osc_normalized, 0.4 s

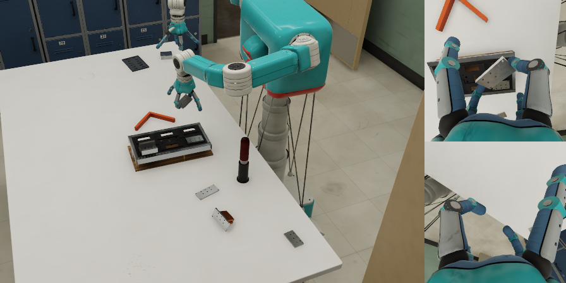R 380 -280 253, 0 0 -100, -1 -100 0, 44, tips 0 -29 111, 96 0 109, 0 29 111, -93 0 111. L 445 72 192, -2 -23 -97, -76 -62 17, 59, tips 0 37 123, 76 0 122, 0 -36 123, -76 0 122. Base. Camera 817 1650 1233, -24 -76 -61, -96 29 1

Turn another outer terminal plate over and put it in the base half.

[0.000, 0.000, 0.000, 0.000, 0.000, 0.000, 0.31, 0.000, 0.000, 0.000, 0.000, 0.000, 0.000, 0.000, 0.000, 0.000, 0.000, 0.000, 0.000, -0.052, 0.095, -0.172, 0.362, -0.067, -0.634, 0.29, 0.000, 0.000, 0.000, 0.000, 0.000, 0.000, 0.000, 0.000, 0.000, 0.000, 0.000, 0.000, 0.000, 0.000, 0.000]
